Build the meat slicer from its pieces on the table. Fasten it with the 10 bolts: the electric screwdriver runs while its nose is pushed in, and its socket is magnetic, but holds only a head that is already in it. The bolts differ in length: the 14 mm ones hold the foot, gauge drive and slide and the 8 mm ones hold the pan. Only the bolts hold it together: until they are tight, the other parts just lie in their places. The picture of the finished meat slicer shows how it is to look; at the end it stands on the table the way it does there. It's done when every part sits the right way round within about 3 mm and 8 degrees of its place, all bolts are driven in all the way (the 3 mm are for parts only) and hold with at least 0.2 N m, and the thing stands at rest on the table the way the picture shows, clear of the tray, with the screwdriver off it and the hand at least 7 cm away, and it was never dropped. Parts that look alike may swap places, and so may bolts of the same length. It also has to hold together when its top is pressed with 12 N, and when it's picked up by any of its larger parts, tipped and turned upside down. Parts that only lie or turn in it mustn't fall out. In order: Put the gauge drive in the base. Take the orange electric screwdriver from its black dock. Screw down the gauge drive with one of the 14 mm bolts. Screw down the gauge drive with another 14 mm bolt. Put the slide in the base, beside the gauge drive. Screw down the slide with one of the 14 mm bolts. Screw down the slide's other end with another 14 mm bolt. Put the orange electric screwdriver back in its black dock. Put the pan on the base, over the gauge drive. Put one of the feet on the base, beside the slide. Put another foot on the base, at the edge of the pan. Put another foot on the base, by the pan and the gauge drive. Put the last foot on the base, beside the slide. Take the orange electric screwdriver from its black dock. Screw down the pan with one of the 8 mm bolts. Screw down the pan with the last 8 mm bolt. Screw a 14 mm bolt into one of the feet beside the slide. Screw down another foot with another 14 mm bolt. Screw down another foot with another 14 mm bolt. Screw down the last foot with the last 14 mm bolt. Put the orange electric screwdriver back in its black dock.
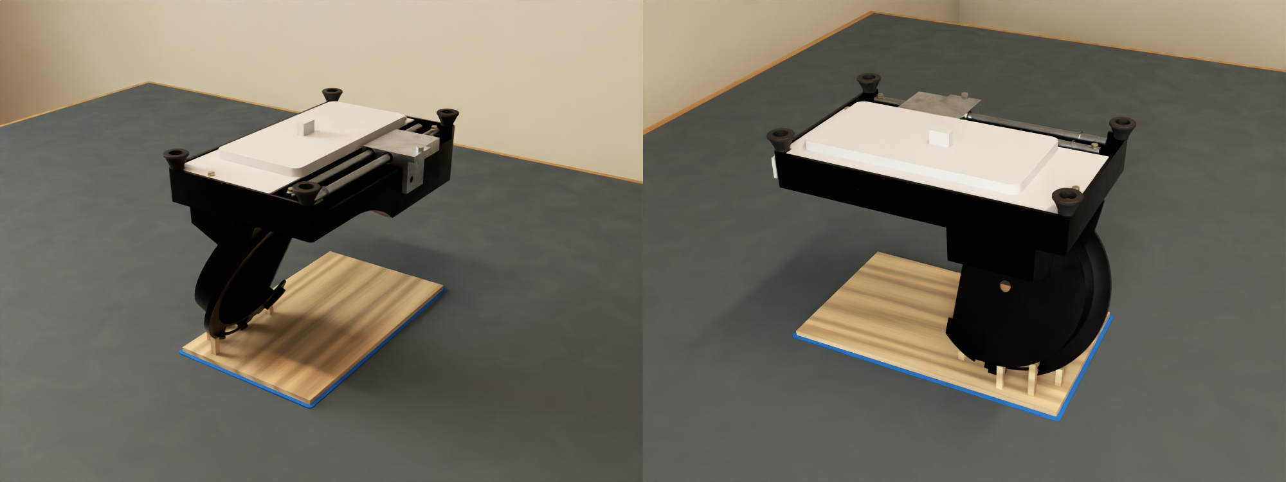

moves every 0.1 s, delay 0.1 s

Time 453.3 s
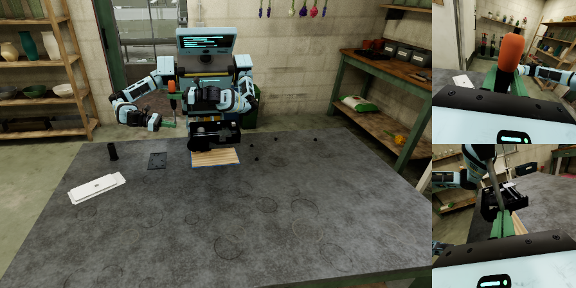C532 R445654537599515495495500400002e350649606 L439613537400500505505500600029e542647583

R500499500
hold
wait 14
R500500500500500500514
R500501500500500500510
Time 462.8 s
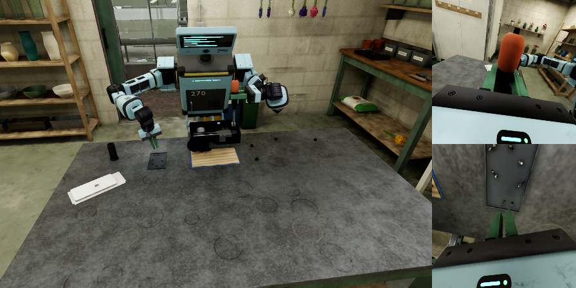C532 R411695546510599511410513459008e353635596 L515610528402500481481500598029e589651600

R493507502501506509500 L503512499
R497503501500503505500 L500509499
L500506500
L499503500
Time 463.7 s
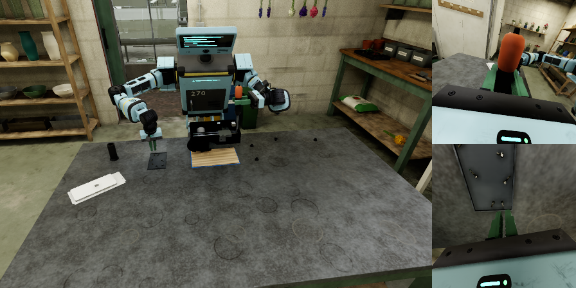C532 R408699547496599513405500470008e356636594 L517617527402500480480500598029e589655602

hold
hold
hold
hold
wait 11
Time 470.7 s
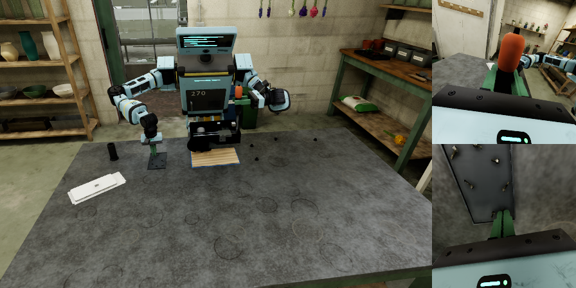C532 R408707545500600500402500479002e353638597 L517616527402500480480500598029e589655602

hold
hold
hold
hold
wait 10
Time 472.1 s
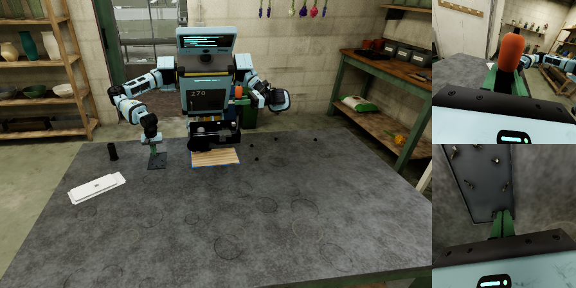C532 R408707545500600500402500479002e353638597 L517616527402500480480500598029e589655602

hold
hold
hold
hold
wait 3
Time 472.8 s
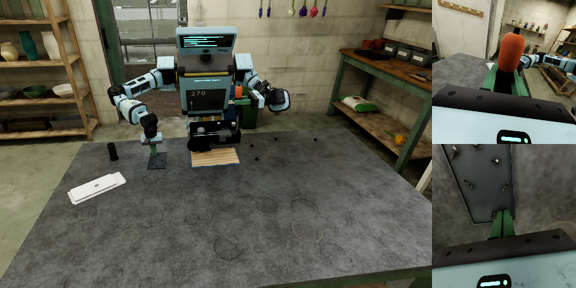C532 R408707545500600500402500479002e353638597 L517616527402500480480500598029e589655602

hold
hold
hold
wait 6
L500501500
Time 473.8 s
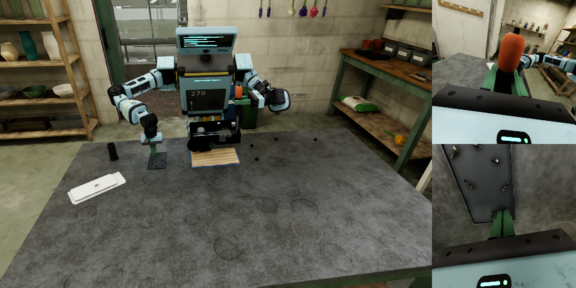C532 R408707545500600500402500479002e353638597 L517616527402500480480500598029e589655602

L500502500
L500503500
L500503500
L500503500
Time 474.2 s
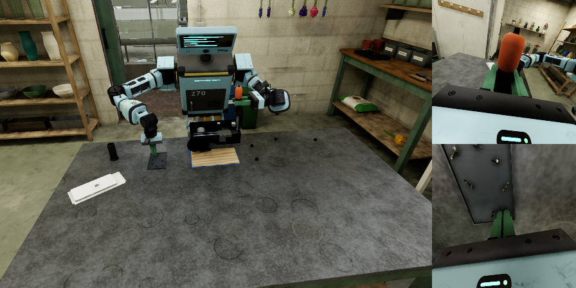C532 R408707545500600500402500479002e353638597 L517618527402500480480500598029e589655603

L500503500
L500505500
L500504500
L500503500
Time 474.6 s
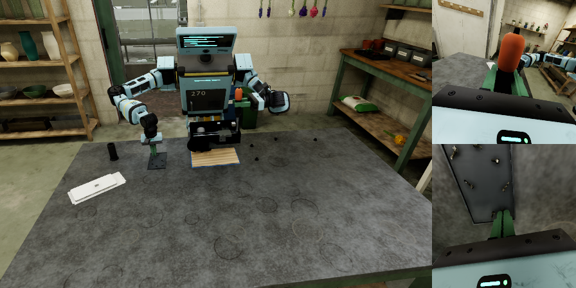C532 R408707545500600500402500479002e353638597 L517620527402500480480500598029e589656603

L499503500
hold
R500500500 L500500500
hold
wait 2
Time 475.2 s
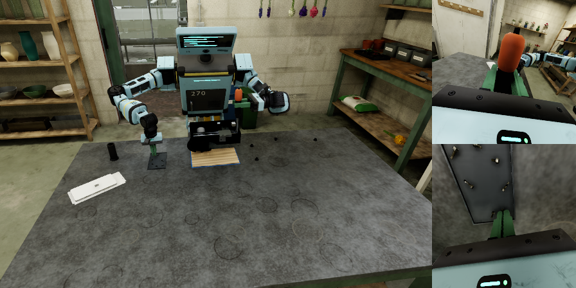C532 R408707545500600500402500479002e353638597 L517620527402500480480500598029e589657603

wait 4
L500501500
L500503500
L500504500
hold
L500504500
hold
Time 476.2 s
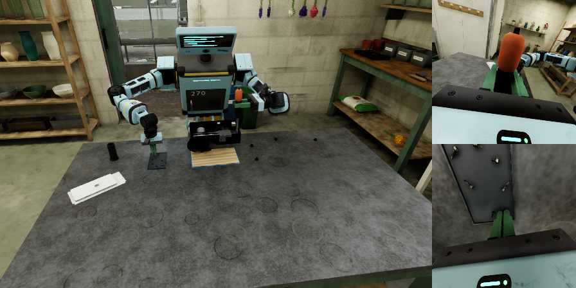C532 R408707545500600500402500479002e353638597 L517621527402500480480500598029e589657604

hold
L500504499
hold
hold
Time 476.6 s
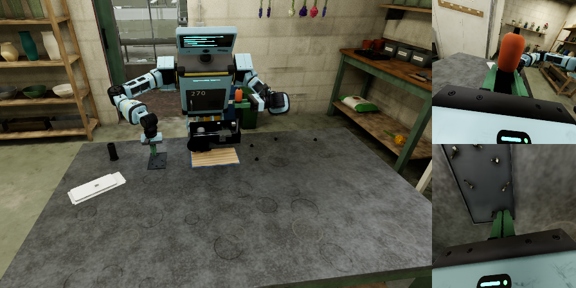C532 R408707545500600500402500479002e353638597 L518621527402500480480500598029e589657604

L499504500
L499505500
hold
L500504499
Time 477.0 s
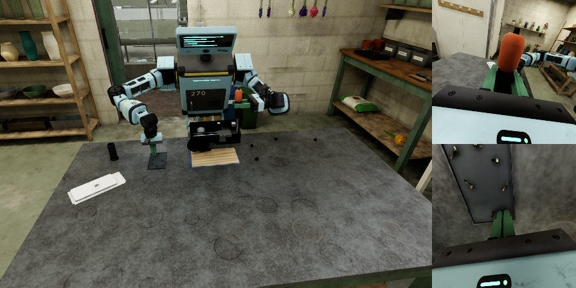C532 R408707545500600500402500479002e353638597 L517621527402500480480501598029e589657604

hold
hold
hold
hold
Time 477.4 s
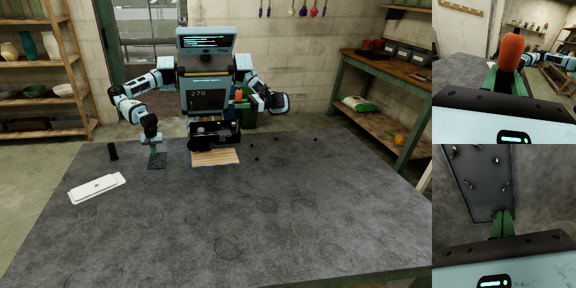C532 R408707545500600500402500479002e353638597 L517621527402500480480500598029e589657604

hold
hold
L500504500
hold
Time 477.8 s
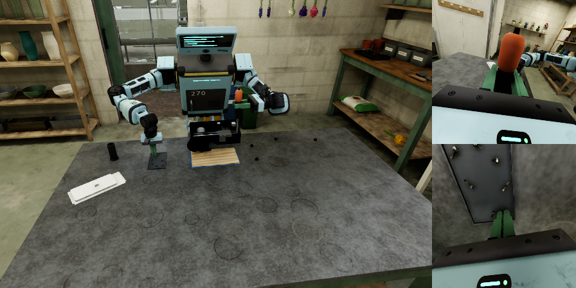C532 R408707545500600500402500479002e353638597 L517621527402500480480500598029e589657604

Le496505500
hold
L500503499
L500502499
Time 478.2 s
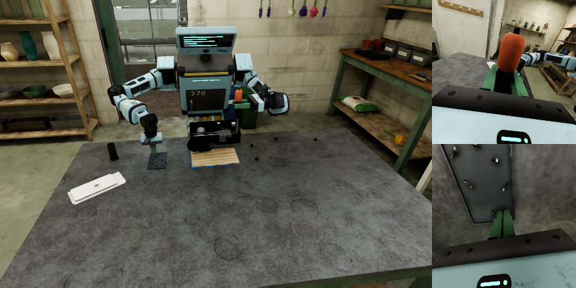C532 R408707545500600500402500479002e353638597 L518621527402500480480500598029e588658604

L499501500
L499501500
L500501500
L500500500
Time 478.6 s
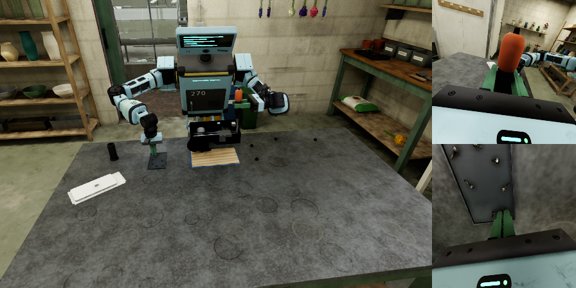C532 R408707545500600500402500479002e353638597 L517621527402500480480500598029e588658603

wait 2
L500500500
hold
L500499500
hold
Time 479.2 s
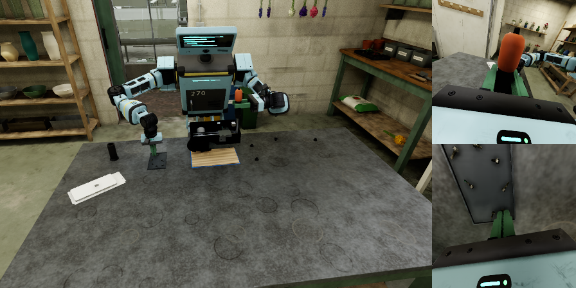C532 R408707545500600500402500479002e353638597 L517621527402500480480500598029e588658603

hold
hold
hold
hold
hold
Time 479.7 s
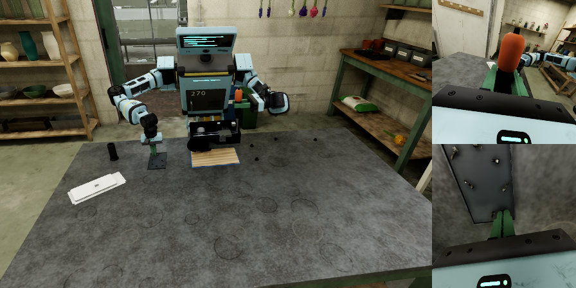C532 R408707545500600500402500479002e353638597 L517621527402500480480500598029e588658603

hold
hold
hold
L500500501
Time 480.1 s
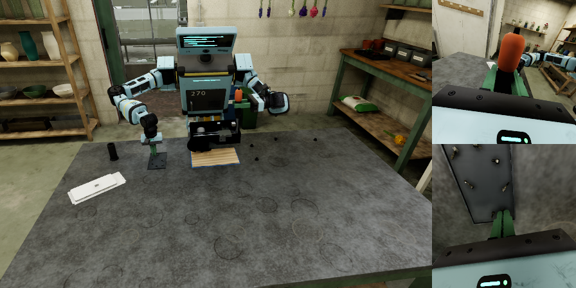C532 R408707545500600500402500479002e353638597 L517621527402500480480500598029e588658603

L501500501
L501501501
L500501500500500500500
L500499500
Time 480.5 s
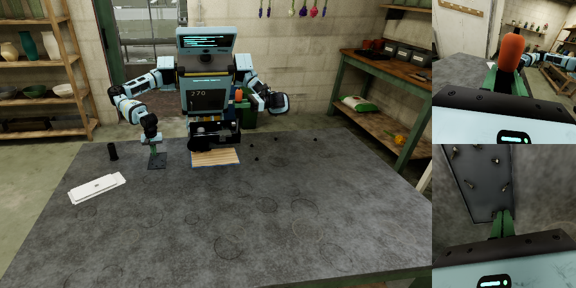C532 R408707545500600500402500479002e353638597 L518621527402500480480501598029e588658604

hold
L500500500
hold
hold
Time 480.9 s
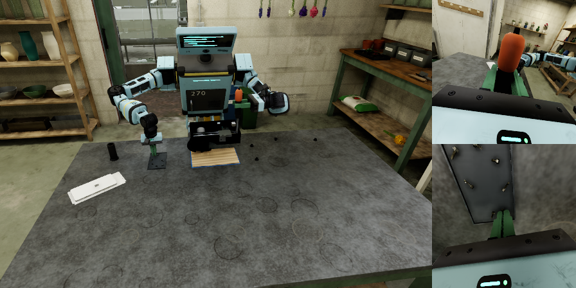C532 R408707545500600500402500479002e353638597 L517621527402500480480500598029e588658603

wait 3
L500500499
L501500498
L501500499
L501500500
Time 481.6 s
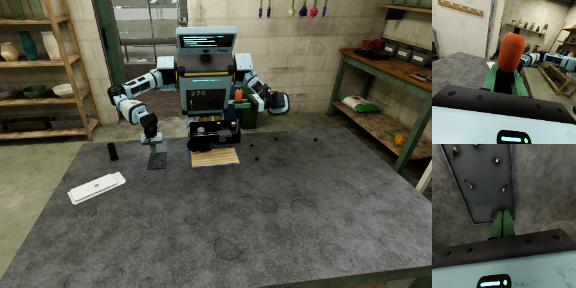C532 R408707545500600500402500479002e353638597 L518621527402500480480500598029e588658603

L501500501
hold
L500500501
L499500501
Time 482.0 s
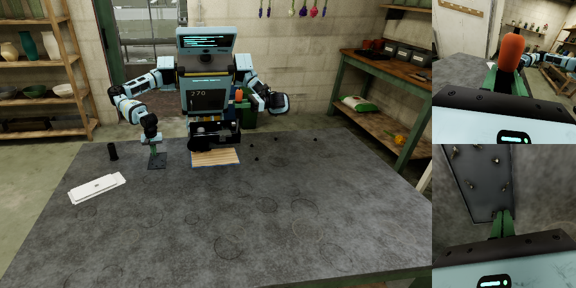C532 R408707545500600500402500479002e353638597 L518621527402500480480500598029e588658603

L499500501
L499501500
L499500499
hold
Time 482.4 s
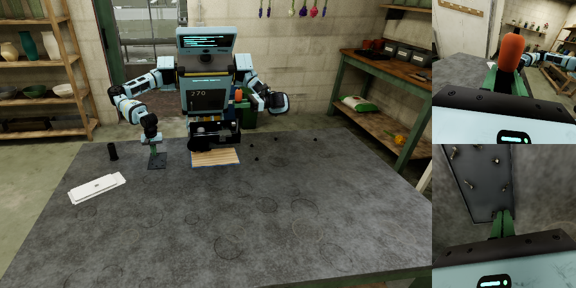C532 R408707545500600500402500479002e353638597 L517621527402500480480501598029e588658603

L499500499
L500500498
L501500498
L502500499
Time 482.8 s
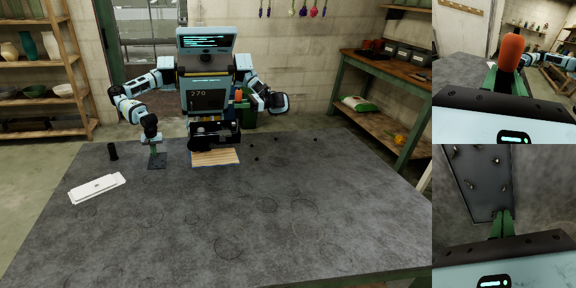C532 R408707545500600500402500479002e353638597 L517621527402500480480499598029e588658603

L502499500
L502500501
hold
L501500502
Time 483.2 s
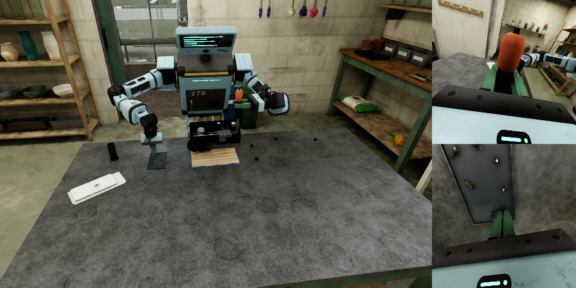C532 R408707545500600500402500479002e353638597 L518621527402499480480500598029e588658603

L500500502
L499500502
L498500501
L498500500
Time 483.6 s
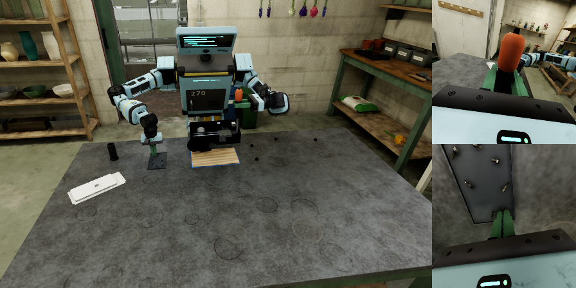C532 R408707545500600500402500479002e353638597 L518621527402500480480501598029e588658604

L498501499
L499500498
L499500498
L500500498
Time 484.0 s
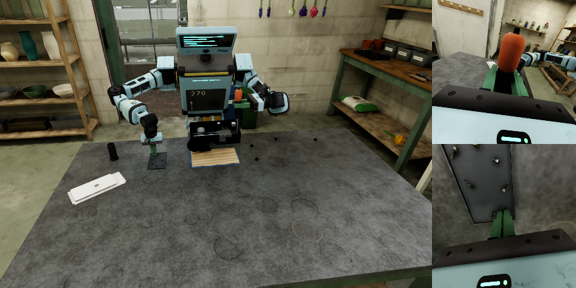C532 R408707545500600500402500479002e353638597 L517621527402501480480500598029e588658603

L501500498
L502500499
L501499500
L500499501
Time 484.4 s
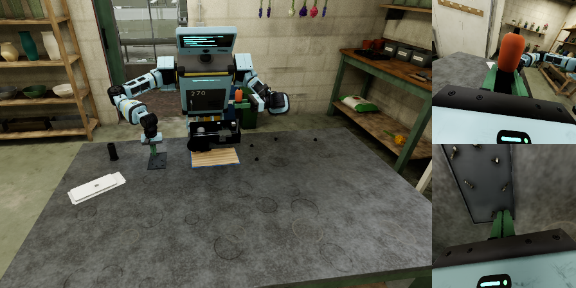C532 R408707545500600500402500479002e353638597 L518621527402500480480499598029e588658603

L500500501
hold
hold
hold
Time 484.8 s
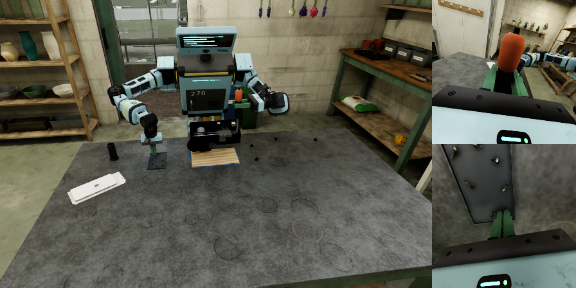C532 R408707545500600500402500479002e353638597 L518621527402500480480500598029e588658603

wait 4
L500501500
L500503500
L500504500
L500504500
L500504500
L500504499
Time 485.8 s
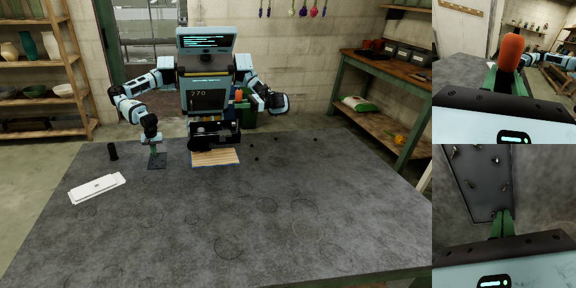C532 R408707545500600500402500479002e353638597 L518621527402500480480501598029e588658604

L500505499
hold
hold
hold
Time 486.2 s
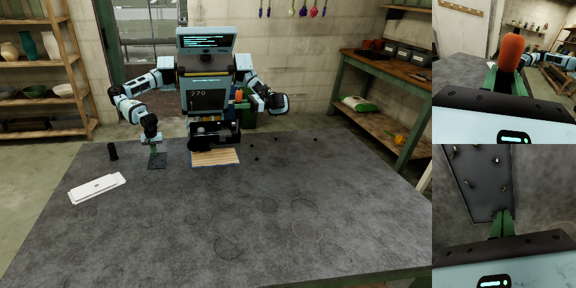C532 R408707545500600500402500479002e353638597 L518621527402500480480500598029e588659604

L500505499
hold
hold
hold
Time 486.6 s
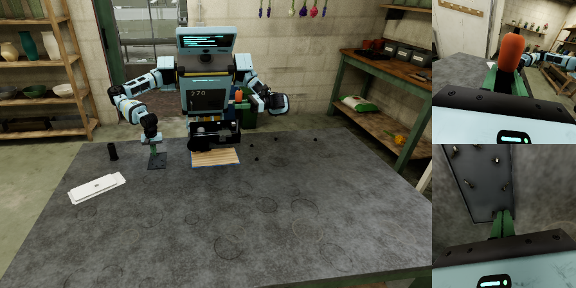C532 R408707545500600500402500479002e353638597 L518622527402500480480500598029e588659604

L500505499
hold
L500505499
hold
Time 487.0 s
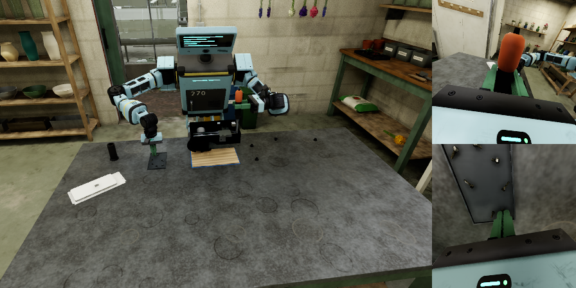C532 R408707545500600500402500479002e353638597 L518622527402500480480500598029e588659604

hold
hold
hold
hold
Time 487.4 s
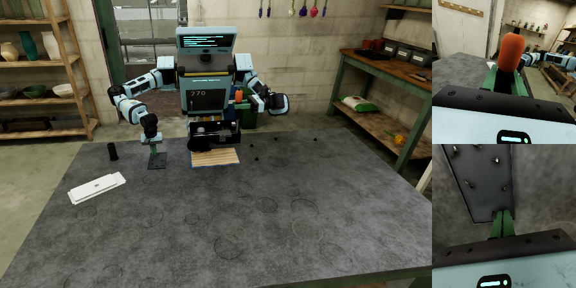C532 R408707545500600500402500479002e353638597 L518622527402500480480500598029e588659604

Le497505500
hold
L500505499
hold
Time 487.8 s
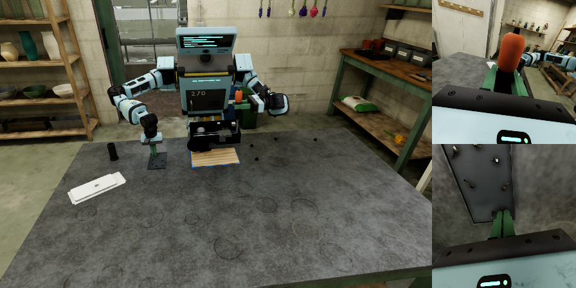C532 R408707545500600500402500479002e353638597 L518622527402500480480500598029e587660603

L500505499
hold
hold
hold
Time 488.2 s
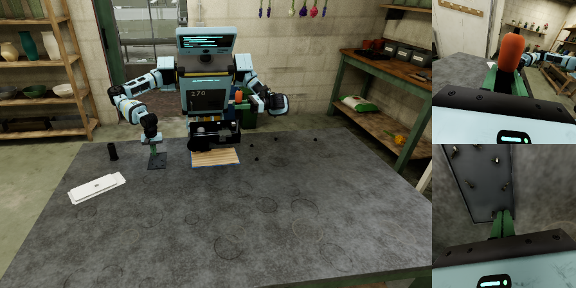C532 R408707545500600500402500479002e353638597 L518622527402500480480500598029e587660603

L500505500
L500505500
hold
hold
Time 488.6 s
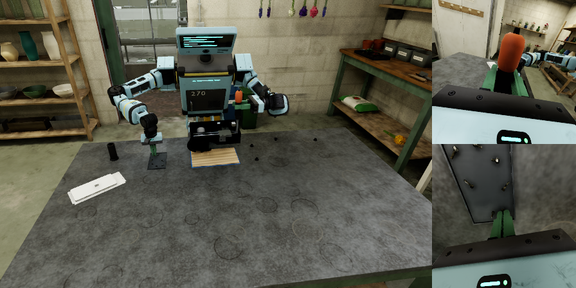C532 R408707545500600500402500479002e353638597 L518622527402500480480501598029e587660604

hold
L500505499
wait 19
R500498499
R500496499 L500504499
R502492499500499499500 L500502499
R504488499500497496500 L500499500
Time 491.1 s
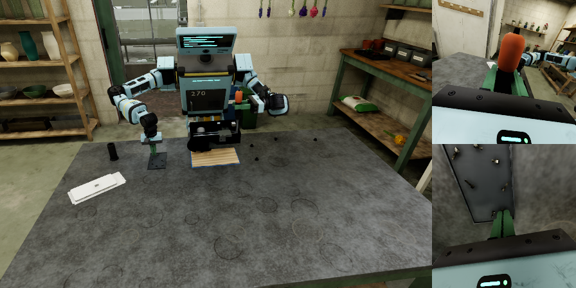C532 R408706545500600500402500479002e353638597 L518622527402500480480500598029e587660604

R508484498499492492500 L500497500
R514481497497488487500 L500495500
R519479497496484482500 L499490500
R521478496494480478500 L499483501
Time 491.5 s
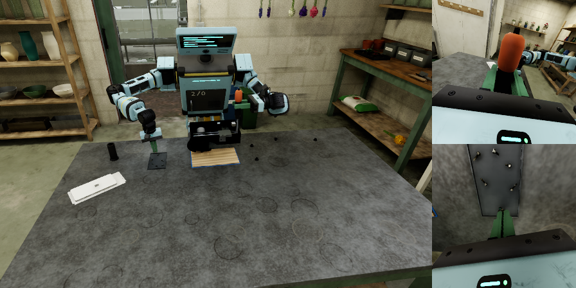C532 R413698544515599498407514465002e350636600 L517621527402500480480500598029e587658603

R522478495492479476500 L492484502499501500500
R523478495490479475500 L483487503500502501500
R523478495488480476500 L472490504500502501500
R522478495487482476500 L462493505500503500500
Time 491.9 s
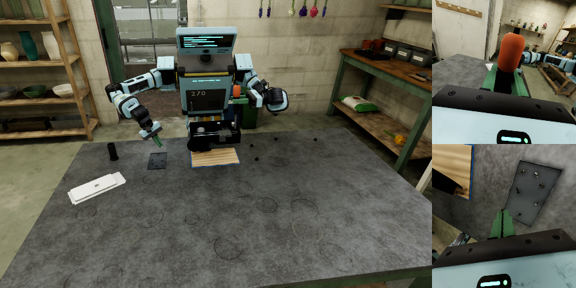C532 R423688542550586496433536435002e347637605 L512614528402500482482500598029e585656600

R523477495485483476500 L456496505500504500500
R522476495483484476500 L454499506500505500500
R521476495481485476500e500509504 L454500506500504500500
R520475496480487476500 L453499507500504500500
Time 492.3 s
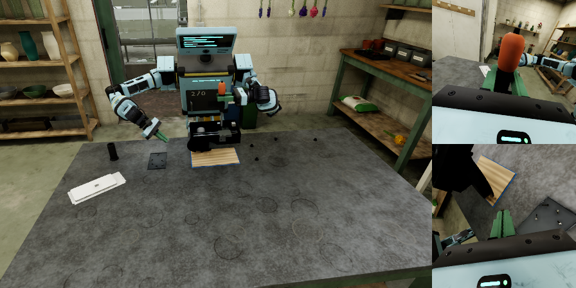C532 R432679540575566495462537415002e347640606 L495613530401500488488500599029e578655595

R520475496479489477500 L452500507500505500500
R519475496479491478500 L452501506500504500500
R516475496481493480500 L452499506500504500500
R513476497484495483500 L452498506500504500500
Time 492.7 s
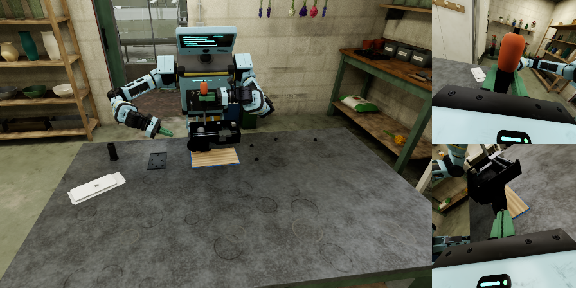C532 R441667538594534494487516402002e349646607 L474614533400500494494500600029e566654590

R508480498490497489500 L453499506500504500500
R504484499494499494500 L453498506500504500500
R502489500 L456498504500504500500
R501493501 L461499504500504500500
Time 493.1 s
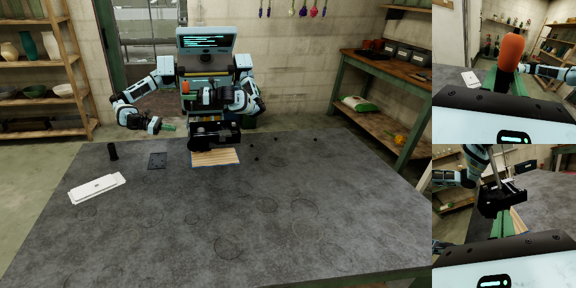C532 R445658537599516494494501400002e351651606 L453613536400500501501500600029e552652586

L471500503
L482499503500501500500
L492499502
R500499500
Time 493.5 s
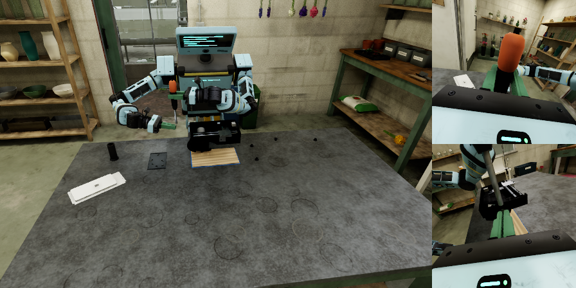C532 R445657537599515494494500400002e351651606 L439613537400500505505500600029e541649584

L500500500
R500500500
L500499500
hold
hold
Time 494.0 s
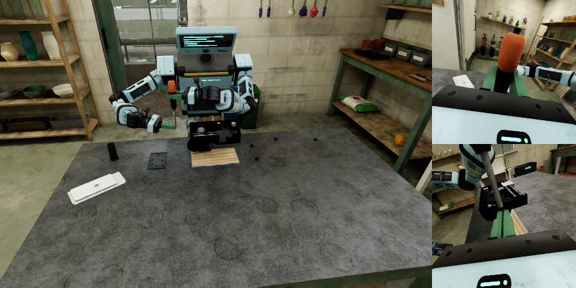C532 R445656537599515494494500400002e351651606 L439613537400500505505500600029e541649584

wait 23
R500499500
R500497501
R500495501
R500495501
R500496500
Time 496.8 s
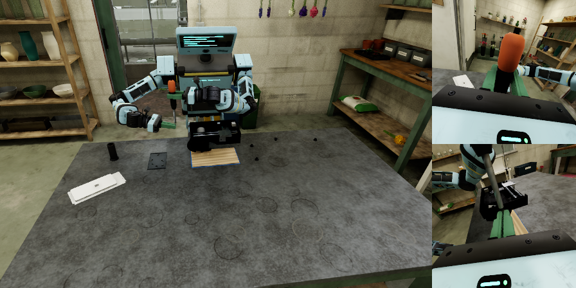C532 R445655537599515494494500400002e351650606 L439613537400500505505500600029e541649584

R500497500
hold
hold
hold
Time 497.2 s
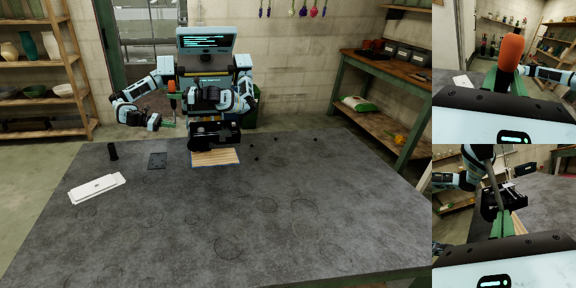C532 R445654537599515494494500400002e350650606 L439613537400500505505500600029e541649584

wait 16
R500500500
R500502500
R501502501
hold
R501499501
R500498501
